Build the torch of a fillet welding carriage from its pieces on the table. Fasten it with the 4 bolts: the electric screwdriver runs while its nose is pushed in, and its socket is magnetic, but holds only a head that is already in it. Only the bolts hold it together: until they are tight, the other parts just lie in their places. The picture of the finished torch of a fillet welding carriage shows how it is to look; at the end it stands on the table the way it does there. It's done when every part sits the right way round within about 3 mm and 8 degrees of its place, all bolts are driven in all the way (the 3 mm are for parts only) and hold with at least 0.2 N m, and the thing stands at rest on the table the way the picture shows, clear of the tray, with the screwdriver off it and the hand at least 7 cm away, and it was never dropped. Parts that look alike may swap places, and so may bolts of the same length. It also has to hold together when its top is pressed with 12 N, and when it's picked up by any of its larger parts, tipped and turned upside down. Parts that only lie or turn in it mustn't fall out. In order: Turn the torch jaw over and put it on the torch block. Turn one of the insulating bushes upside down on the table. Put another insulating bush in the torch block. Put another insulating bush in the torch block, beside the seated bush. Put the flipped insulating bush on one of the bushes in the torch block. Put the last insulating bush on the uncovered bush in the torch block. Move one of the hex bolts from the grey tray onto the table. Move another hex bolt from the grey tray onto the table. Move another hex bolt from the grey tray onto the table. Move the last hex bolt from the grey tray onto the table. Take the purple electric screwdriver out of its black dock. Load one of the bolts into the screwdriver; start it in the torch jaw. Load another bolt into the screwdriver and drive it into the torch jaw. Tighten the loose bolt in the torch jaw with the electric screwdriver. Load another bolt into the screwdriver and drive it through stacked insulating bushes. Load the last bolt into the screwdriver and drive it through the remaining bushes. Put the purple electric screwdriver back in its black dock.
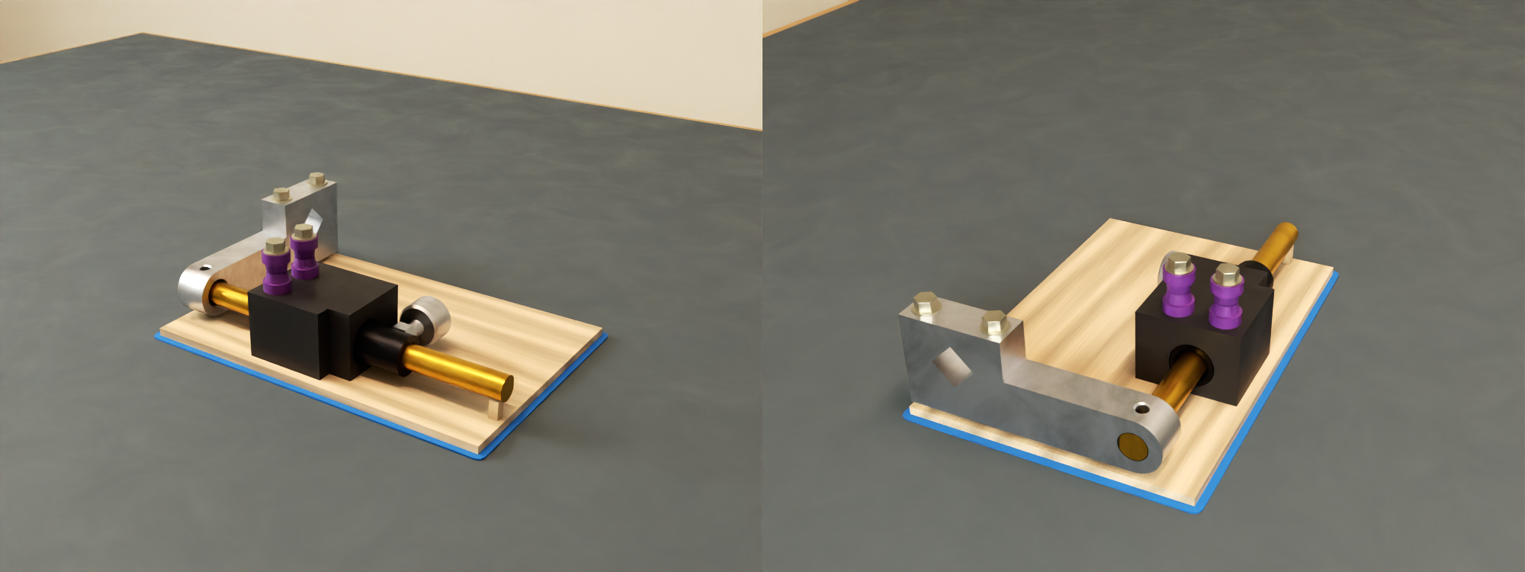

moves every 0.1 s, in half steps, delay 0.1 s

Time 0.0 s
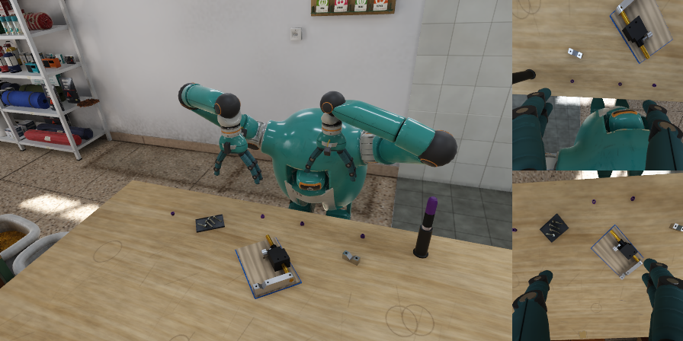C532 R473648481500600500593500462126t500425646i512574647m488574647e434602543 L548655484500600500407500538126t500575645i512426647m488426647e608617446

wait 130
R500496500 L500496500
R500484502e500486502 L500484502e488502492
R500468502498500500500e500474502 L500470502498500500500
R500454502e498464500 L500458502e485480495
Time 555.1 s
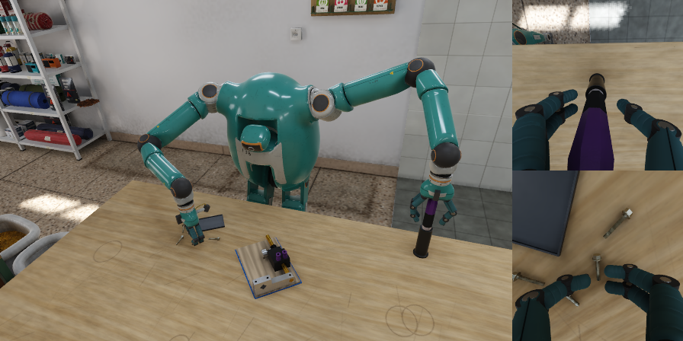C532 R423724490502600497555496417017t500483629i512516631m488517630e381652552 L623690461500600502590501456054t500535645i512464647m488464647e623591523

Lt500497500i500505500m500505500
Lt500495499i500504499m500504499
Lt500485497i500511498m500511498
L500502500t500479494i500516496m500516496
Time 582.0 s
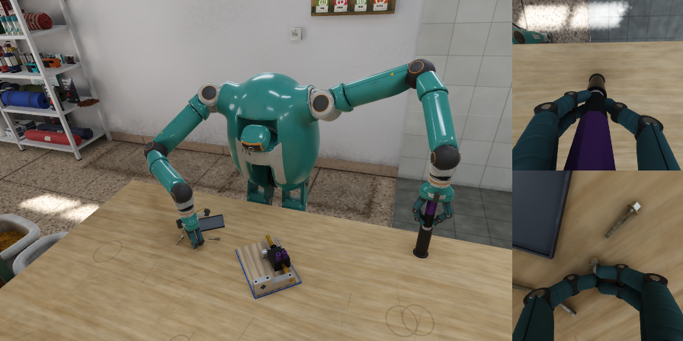C532 R423728489502600497556496417000t500490629i512507630m488507630e384662555 L623691460500600502590501456017t500516645i512483647m488481646e623592522

R503476497501504497500t500504498m500495497 L502456499
R507472495505508491500i500496498 L500434500
R511478491511516480500 L500418500
R514486486517524469500 L500410500
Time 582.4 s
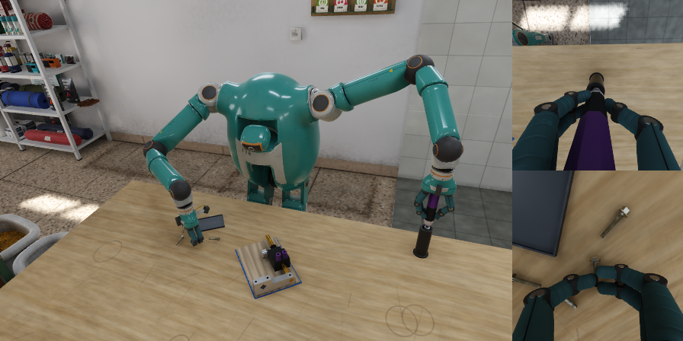C532 R423724489505600498553496416000t500489630i512506630m488507630e384660554 L623683460500600502590501456017t500516645i512483647m488481646e622588525

R518490482521530461500 L498406501
R522488480520536455500t500505497m500496498 L496406502
R525488481517538452500 L490414502500502500500
R525490481514538449500 L479426502500506500500
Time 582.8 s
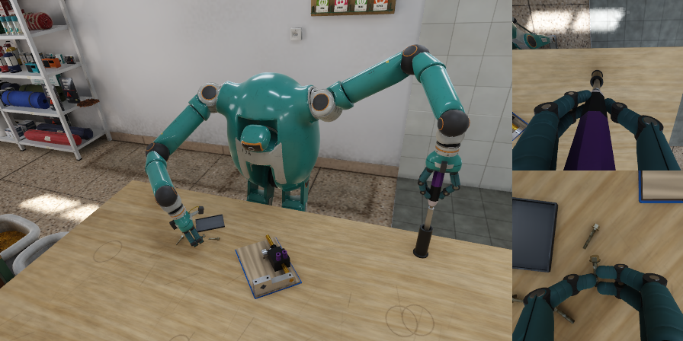C532 R428721485533594508532497405000t500489630i512506630m488506630e387662552 L623663461500600502590501456017t500516645i512483647m488481646e621582531

R525490481509536449500 L458448502500510500500
R525490483506538448500 L436468503500516500500
R525490483502538447500 L420486505502520499500
R525490483498538447500 L411498509503522501500
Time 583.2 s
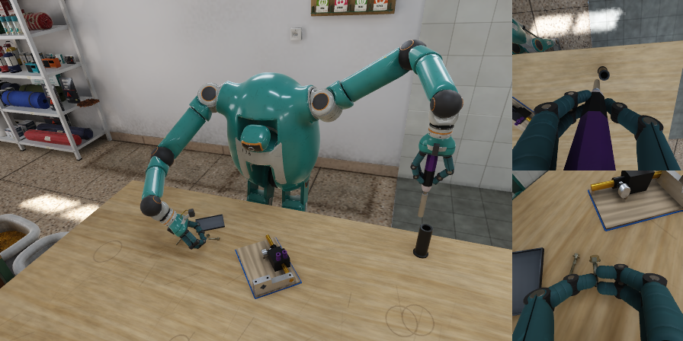C532 R435718481568573500503498400000t500490630i512506630m488506630e390669555 L614651461500600502586500449017t500516645i512483647m488481646e620580534

R525492483494538448500 L408502508501522502500
R528492484490538450500 L407498506500522500500
R530492483486538450500 L405498505500524500500
R530492483482536451500 L405500507501524502500
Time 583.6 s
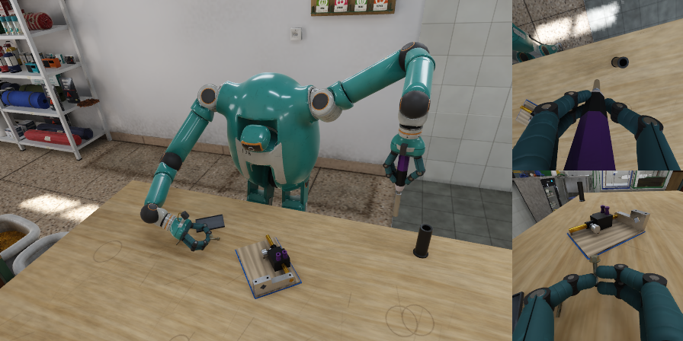C532 R442714476589536472470499405000t500490630i512506630m488506630e397685568 L591650463501600502575500433017t500516645i512483647m488481646e621583529

R527494487482532457500 L405500507501524502500
R521494489484528466500m500496499 L406498504501522502500
R515496494487520475500 L406498504501522502500
R509500496492512486500 L405500507500524500500
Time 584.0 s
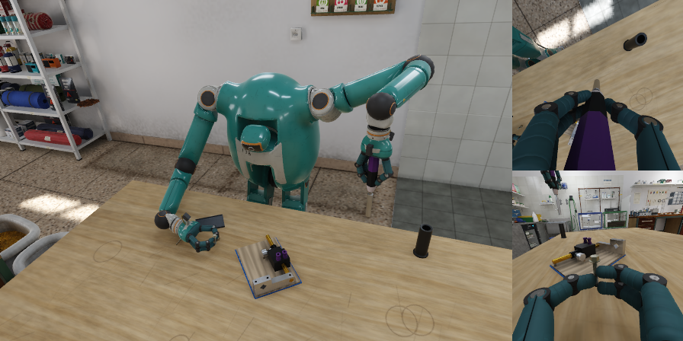C532 R447712472587508450450500413000t500490630i512506630m488506630e407693574 L573650464501600502563501423017t500516645i512483647m488481646e621591519

L407502506500524500500
R502500499499502498500 L406502504501524502500
L405500505501522502500e443558413
L405500507500522500500e434530423
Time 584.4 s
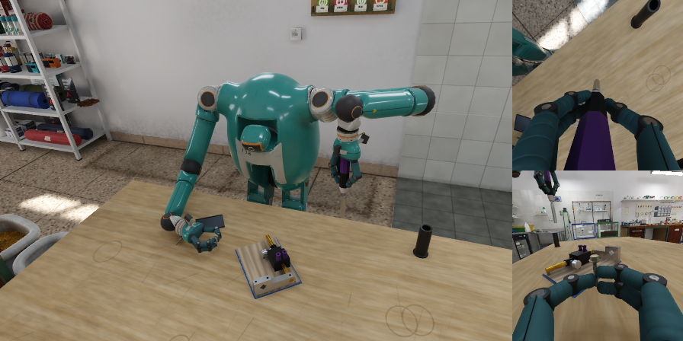C532 R448712472584500445445500416000t500490630i512506630m488506630e411696576 L553651465501600502548501412017t500516645i512483647m488481646e616609500

L405498507500524500500e432504435
L404500507500524500500e428490441
L403500506501524502500e424486447
L405500505501522502500e423488454
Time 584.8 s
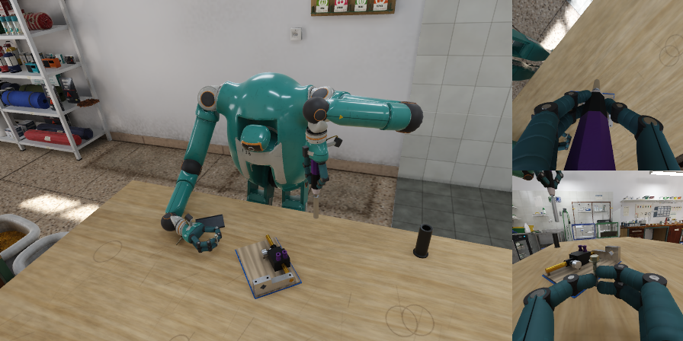C532 R448712472584500445445500416000t500490630i512506630m488506630e411696576 L529651467502600501529501404017t500516645i512483647m488481646e596611481

L405500505501522502500
L405498507500524500500e416488463
L408500508498524501500
L407496506499524503500e414494475
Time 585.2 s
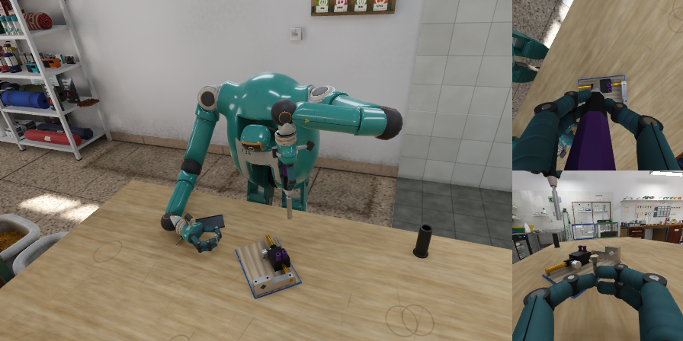C532 R448712472584500445445500416000t500490630i512506630m488506630e411696576 L508651468503600501512501401017t500516645i512483647m488481646e577609473

L407500506501524502500
L405500507500522500500e410482487
Ri500497499 L405502507498522501500e413476493
L407498506498524501500
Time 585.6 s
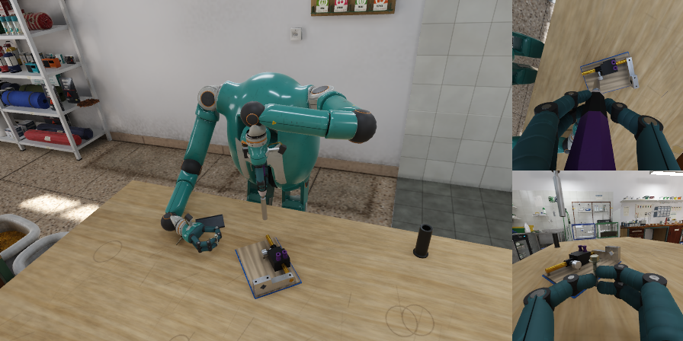C532 R448712472584500445445500416000t500490630i512506630m488506630e411696576 L490651469503600501496501400016t500516645i512483647m488481646e561608470

L407498506501524502500
L406496504499522503500
Ri500497498 L406498504498522501500
L412500506498522501500
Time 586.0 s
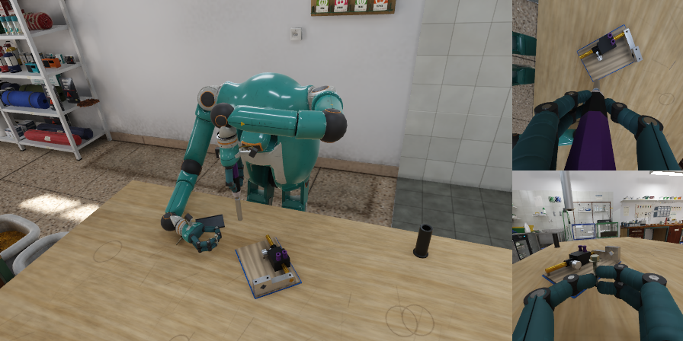C532 R448712472584500445445500416000t500490630i512506631m488506631e411696576 L466651470502600500477501403016t500516645i512483647m488481646e536606471

L421500507501520502500e425494522
L435500505501518502500
R500500500 L456508503498512501500
L475518502498506501500t500472484
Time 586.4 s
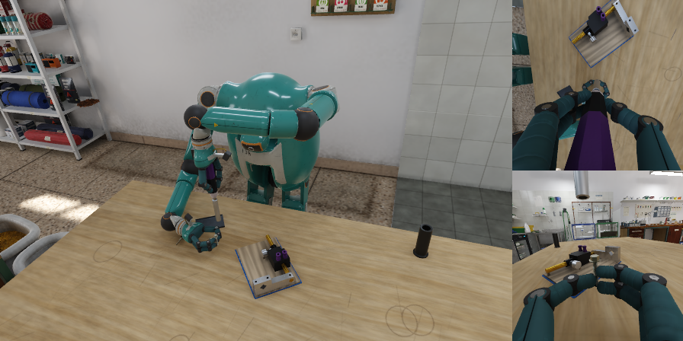C532 R448712472584500445445500416000t500490630i512506631m488506631e411696576 L451651471502600501464501407016t500516645i512484647m488481646e524606475

Rt500506496 L488520503
L496516502
L500508500
hold
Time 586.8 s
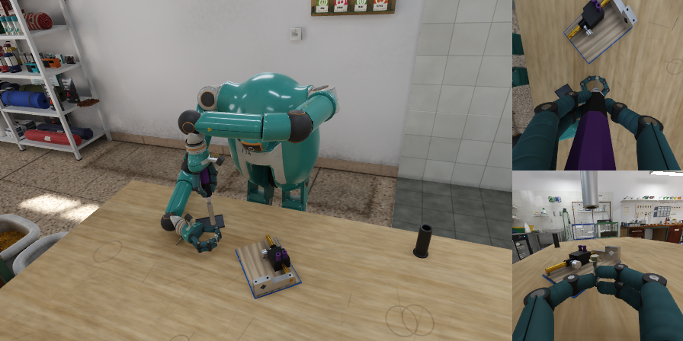C532 R448712472584500445445500416000t500490630i512506631m488506631e411696576 L448656472502600500461501408016t500516645i512484647m488481646e520608476

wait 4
Lm500525489
Rt500508494i500495497m500494496
Rt500511492i500492495m500492494
hold
Rt500512492m500491495
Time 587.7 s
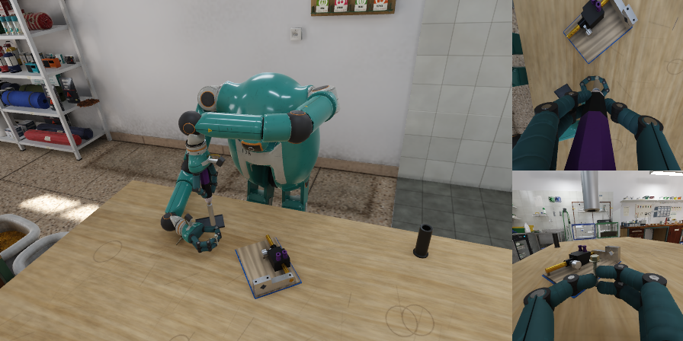C532 R448712472584500445445500416000t500490630i512506631m488506630e411696576 L448656472502600500461501408016t500516645i512484647m488481646e520608476

Ri500491495
hold
hold
hold
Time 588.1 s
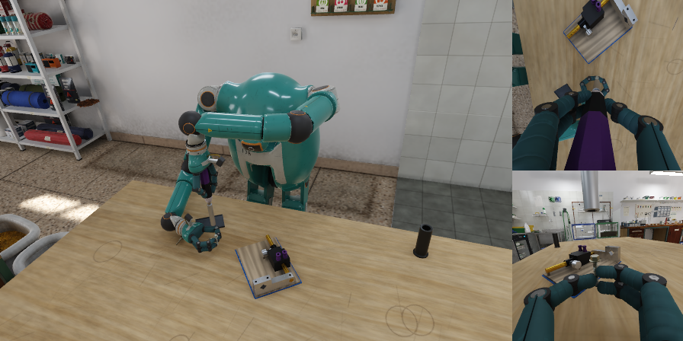C532 R448712472584500445445500416000t500490630i512506631m488506631e411696576 L448656472502600500461501408016t500516645i512484647m488481646e520608476

hold
hold
hold
hold
hold
hold
Rt500512491
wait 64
Rt500513490
hold
hold
Ri500491495
hold
hold
Rm500491495
hold
hold
hold
hold
hold
Li500526487
hold
hold
hold
hold
hold
hold
hold
hold
hold
hold
hold
hold
hold
hold
hold
hold
hold
hold
hold
hold
hold
Rm500492496
hold
hold
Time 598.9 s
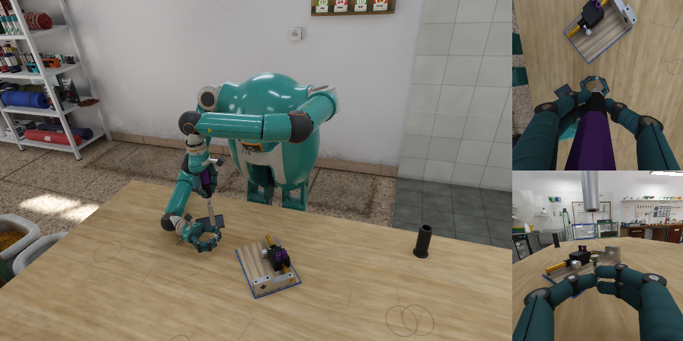C532 R448712472584500445445500416000t500490630i512506631m488507631e411696576 L448656472502600500461501408016t500516645i512484647m488481646e520608476

Rm500491495
hold
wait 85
L500500500500498500500
L500502500500492500500
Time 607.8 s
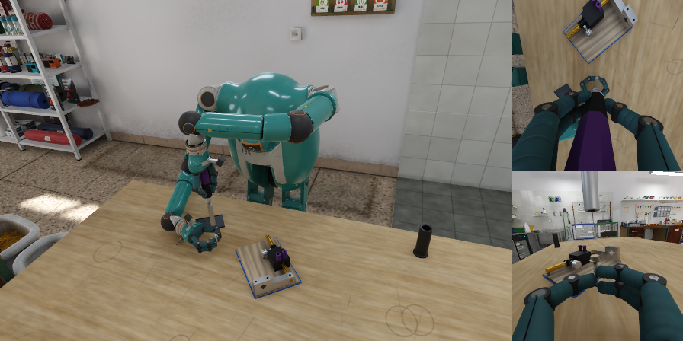C532 R448712472584500445445500416000t500490630i512506631m488507631e411696576 L448656472502600500462501407016t500516645i512484647m488481646e520608476

L502506499500488500500
L502512499500486500500
L502518499500488500500
L501522502
